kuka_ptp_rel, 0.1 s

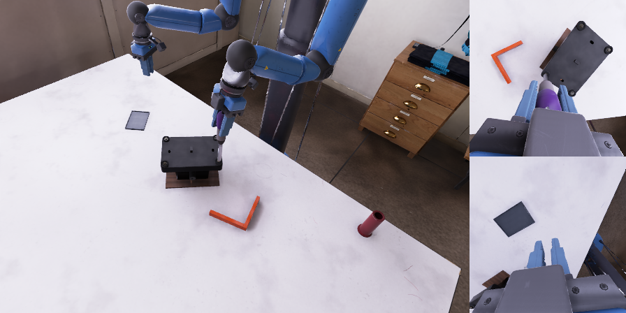R joints 30 -4 106 0 -102 39, 366 -380 183, 0 0 -100, -93 -36 0, 15. L joints -16 2 112 1 -103 0, 465 99 263, 20 -7 -98, -29 -96 1, 35. Torso joints 838. Base. Camera 935 494 835, -54 -38 -75, -65 75 9

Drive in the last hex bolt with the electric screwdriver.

R: PTP_REL {A1 0.05, A2 -0.01, A3 0.01, A4 0.01, A5 0.01, A6 -0.05}
L: PTP_REL {A1 0.02, A2 0.09, A3 -0.01, A4 -0.01, A5 -0.07, A6 -0.02}
L: GRIP(25.3)
